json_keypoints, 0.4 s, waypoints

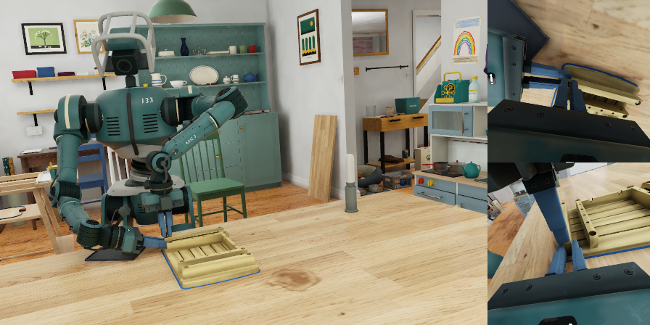R 467 96 27, -22 92 -32, 97 23 0, 13. L 460 106 58, 0 0 -100, -31 95 0, 6. Base. Camera 1702 215 447, -98 11 -16, 12 99 -8
{"right": {"points": [492.4, -14.3, 65.4, 450.6, 92.6, 26.8, 482.4, 100.1, 27.0]}, "left": {"points": [459.2, 106.0, 178.2, 455.5, 118.8, 58.3, 463.6, 93.9, 58.2]}, "base": [0.0, 0.0, 0.000]}

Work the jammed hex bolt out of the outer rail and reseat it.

{"right": {"points": [491.4, -14.8, 59.0, 456.1, 92.8, 18.1, 475.6, 97.3, 18.2]}, "left": {"points": [459.9, 106.1, 178.1, 457.0, 115.9, 58.1, 463.1, 96.9, 58.1]}}
